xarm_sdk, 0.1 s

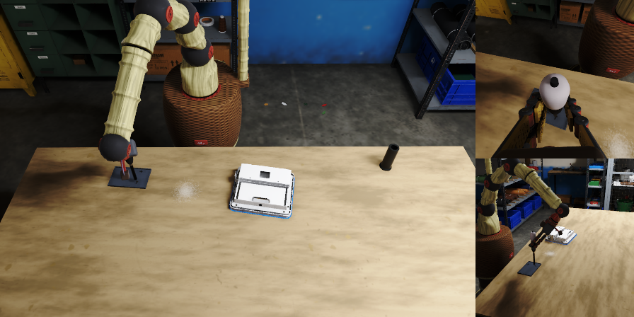R 495 -223 926, -61 -17 -77, -29 96 2, 29. Base. Camera 1373 171 1893, -66 0 -75, 0 100 0
arm.set_servo_cartesian([495.4, -222.8, 925.9, 178.9, -39.5, -162.7])
arm.set_gripper_position(188)
base.move(0.0, 0.0, 0.0)

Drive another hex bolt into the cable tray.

arm.set_servo_cartesian([496.9, -220.9, 921.1, 178.8, -39.4, -162.7])
arm.set_gripper_position(0)
